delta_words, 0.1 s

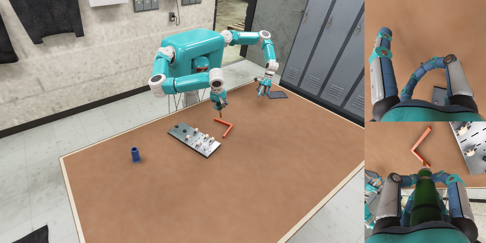R 200 648 916, 21 92 34, -83 -1 55, 28, tips 0 -21 122, 22 0 122, 0 20 123, -19 0 122. L 595 841 1303, -19 95 -26, -79 1 62, 0, tips 0 5 110, 75 0 122, 0 -6 110, -85 0 118. Base. Camera 895, 0 65 76, 100 0 0

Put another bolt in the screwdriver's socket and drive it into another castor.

R right 36 up 2 away 35 tipaway 9 cw 10 close 15t500531479i457495462m501459465r540494466 L left 45 up 7 near 26 tipnear 5 cw 3 tipleft 3t500495496i500500500m500508494r500500500 B500500500
